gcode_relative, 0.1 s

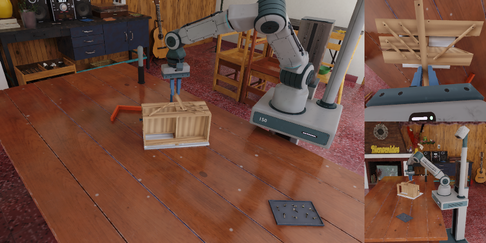R 379 -413 203, -2 1 -100, 76 -65 -2, 14. Base. Camera 1234 162 679, -73 -45 -52, -55 83 4

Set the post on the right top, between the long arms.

G91 G1 X-3.0 Y-4.0 Z-5.9 A-0.2 B-0.3 C-1.5 S0.0
